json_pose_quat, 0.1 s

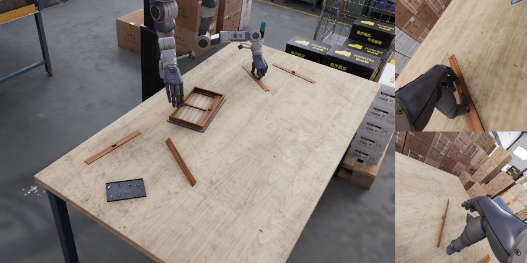R 347 -464 222, 18 -17 -97, 72 -65 24, 96, tips 15 -12 123, 21 106 124, 4 106 125, -13 107 122, -28 104 102. L 391 285 1, 0 0 -100, -81 59 0, 15, tips 17 -26 106, 17 -68 108, 6 -43 74, -10 -40 66, -21 -39 60. Base. Camera 1088 -1570 1115, -39 68 -62, 84 54 7
{"right": {"position": [0.347, -0.464, 0.222], "rotation": [0.113, 0.907, 0.404, 0.049], "gripper": 0.096, "thumb": [0.015, -0.012, 0.123], "index": [0.021, 0.106, 0.124], "middle": [0.004, 0.106, 0.125], "ring": [-0.013, 0.107, 0.122], "little": [-0.028, 0.104, 0.102]}, "left": {"position": [0.391, 0.285, 0.001], "rotation": [0.002, 0.453, -0.892, -0.001], "gripper": 0.015, "thumb": [0.017, -0.026, 0.106], "index": [0.017, -0.068, 0.108], "middle": [0.006, -0.043, 0.074], "ring": [-0.010, -0.040, 0.066], "little": [-0.021, -0.039, 0.060]}, "base": [0.000, 0.000, 0.000]}

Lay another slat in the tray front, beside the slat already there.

{"right": {"rotation": [0.113, 0.907, 0.403, 0.049]}, "left": {"position": [0.391, 0.285, 0.000], "rotation": [0.000, 0.453, -0.891, -0.001], "gripper": 0.012, "thumb": [0.017, -0.028, 0.106], "index": [0.017, -0.066, 0.107], "middle": [0.006, -0.043, 0.073], "ring": [-0.010, -0.040, 0.065], "little": [-0.021, -0.039, 0.059]}, "base": [0.000, 0.000, 0.001]}
